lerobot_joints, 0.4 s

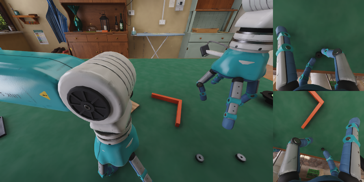R joints 85 65 -95 128 -97 68 20, 349 -230 123, 0 0 -100, -50 -86 1, 43, tips 0 -28 123, 92 0 112, 0 28 123, -96 0 108. L joints 59 20 -83 113 -123 89 61, 267 27 15, 0 0 -100, 74 -67 0, 26, tips 0 20 123, 93 0 111, 0 -20 123, -95 0 110. Torso joints 441. Base. Head -3 35. Camera 165 -5 291, 82 -5 -58, -6 -100 0
{"right_j1.pos": 84.9, "right_j2.pos": 64.8, "right_j3.pos": -95.4, "right_j4.pos": 127.7, "right_j5.pos": -96.8, "right_j6.pos": 67.7, "right_j7.pos": 20.5, "right_grip.pos": 34, "right_thumb_x.pos": 0.0, "right_thumb_y.pos": -28.2, "right_thumb_z.pos": 122.9, "right_index_x.pos": 92.2, "right_index_y.pos": 0.0, "right_index_z.pos": 112.0, "right_middle_x.pos": 0.0, "right_middle_y.pos": 28.4, "right_middle_z.pos": 123.0, "right_ring_x.pos": -96.3, "right_ring_y.pos": 0.0, "right_ring_z.pos": 108.2, "left_j1.pos": 59.3, "left_j2.pos": 19.9, "left_j3.pos": -82.9, "left_j4.pos": 112.5, "left_j5.pos": -122.7, "left_j6.pos": 89.3, "left_j7.pos": 61.3, "left_grip.pos": 20, "left_thumb_x.pos": 0.0, "left_thumb_y.pos": 19.6, "left_thumb_z.pos": 123.4, "left_index_x.pos": 93.3, "left_index_y.pos": 0.0, "left_index_z.pos": 111.2, "left_middle_x.pos": 0.0, "left_middle_y.pos": -19.5, "left_middle_z.pos": 123.2, "left_ring_x.pos": -94.9, "left_ring_y.pos": 0.0, "left_ring_z.pos": 109.8, "t1.pos": 441.4, "forward.pos": 0.0, "left.pos": 0.0, "turn_left.pos": 0.0, "pan.pos": -3.3, "tilt.pos": 35.1}

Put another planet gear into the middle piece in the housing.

{"right_j1.pos": 84.9, "right_j2.pos": 64.8, "right_j3.pos": -95.4, "right_j4.pos": 127.7, "right_j5.pos": -96.8, "right_j6.pos": 67.7, "right_j7.pos": 20.5, "right_grip.pos": 34, "right_thumb_x.pos": 0.0, "right_thumb_y.pos": -28.1, "right_thumb_z.pos": 122.9, "right_index_x.pos": 95.7, "right_index_y.pos": 0.0, "right_index_z.pos": 108.6, "right_middle_x.pos": 0.0, "right_middle_y.pos": 28.4, "right_middle_z.pos": 123.1, "right_ring_x.pos": -95.8, "right_ring_y.pos": 0.0, "right_ring_z.pos": 108.8, "left_j1.pos": 59.3, "left_j2.pos": 19.9, "left_j3.pos": -82.9, "left_j4.pos": 112.5, "left_j5.pos": -122.7, "left_j6.pos": 89.3, "left_j7.pos": 61.3, "left_grip.pos": 13, "left_thumb_x.pos": 0.0, "left_thumb_y.pos": 13.6, "left_thumb_z.pos": 123.4, "left_index_x.pos": 96.0, "left_index_y.pos": 0.0, "left_index_z.pos": 108.5, "left_middle_x.pos": 0.0, "left_middle_y.pos": -14.5, "left_middle_z.pos": 123.2, "left_ring_x.pos": -96.6, "left_ring_y.pos": 0.0, "left_ring_z.pos": 108.2, "t1.pos": 441.4, "forward.pos": 0.0, "left.pos": 0.0, "turn_left.pos": 0.0, "pan.pos": -3.3, "tilt.pos": 35.1}
